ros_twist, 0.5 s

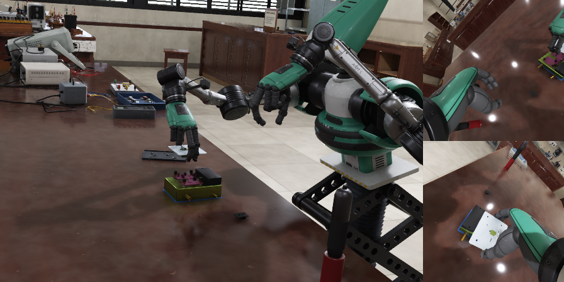R 617 -2 114, -4 -7 -100, -7 100 -7, 79, tips 16 -1 125, 24 96 125, 6 91 125, -10 42 58, -21 41 53. L 520 297 278, 0 0 -100, -100 0 0, 31, tips 15 -24 124, 24 -69 125, 6 -70 125, -10 -41 66, -21 -39 60. Base. Camera 1100 1374 540, -36 -89 -26, -93 36 8

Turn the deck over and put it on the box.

right_twist: {linear: {x: 0.019, y: 0.073, z: -0.043}, angular: {x: 0.00, y: 0.00, z: 0.00}}
right_gripper: {position: 0.064}
right_thumb: {thumb_x: 0.000, thumb_y: 0.000, thumb_z: 0.000}
right_index: {index_x: -0.001, index_y: -0.002, index_z: 0.001}
right_middle: {middle_x: 0.000, middle_y: 0.000, middle_z: 0.000}
right_ring: {ring_x: 0.000, ring_y: 0.000, ring_z: 0.000}
right_little: {little_x: 0.000, little_y: 0.000, little_z: 0.000}
left_twist: {linear: {x: 0.000, y: 0.000, z: 0.000}, angular: {x: 0.00, y: 0.00, z: 0.00}}
left_gripper: {position: 0.031}
left_thumb: {thumb_x: 0.000, thumb_y: 0.000, thumb_z: 0.000}
left_index: {index_x: 0.000, index_y: 0.000, index_z: 0.000}
left_middle: {middle_x: 0.000, middle_y: 0.000, middle_z: 0.000}
left_ring: {ring_x: 0.000, ring_y: 0.000, ring_z: 0.000}
left_little: {little_x: 0.000, little_y: 0.000, little_z: 0.000}
cmd_vel: {linear: {x: 0.000, y: 0.000}, angular: {z: 0.000}}
